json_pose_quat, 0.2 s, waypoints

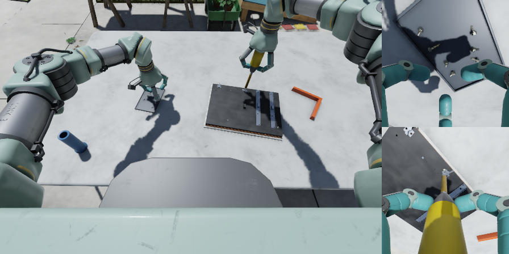R 648 -256 920, -1 -1 -100, 12 -99 1, 28, tips 0 -25 132, 18 10 132, -17 11 132. L 628 155 793, 7 -8 -99, 28 96 -6, 43, tips 0 30 133, 26 -15 133, -26 -15 133. Base. Head 0 59. Camera 97 -1 1368, 52 0 -86, 0 -100 0
{"right": {"position": [0.648, -0.256, 0.920], "rotation": [0.003, 0.998, 0.058, -0.007], "gripper": 0.028, "thumb": [0.000, -0.025, 0.132], "index": [0.018, 0.010, 0.132], "middle": [-0.017, 0.011, 0.132]}, "left": {"position": [0.628, 0.155, 0.793], "rotation": [0.038, 0.142, 0.989, -0.033], "gripper": 0.043, "thumb": [0.000, 0.030, 0.133], "index": [0.026, -0.015, 0.133], "middle": [-0.026, -0.015, 0.133]}, "base": [0.000, 0.000, 0.000], "head": [0.000, 1.021]}

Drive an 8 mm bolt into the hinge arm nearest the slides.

{"right": {"position": [0.653, -0.252, 0.901], "rotation": [0.003, 0.998, 0.058, -0.006], "gripper": 0.013, "thumb": [0.001, -0.004, 0.118], "index": [-0.007, -0.007, 0.108], "middle": [0.005, -0.002, 0.115]}, "left": {"rotation": [0.039, 0.145, 0.988, -0.034], "gripper": 0.044}}
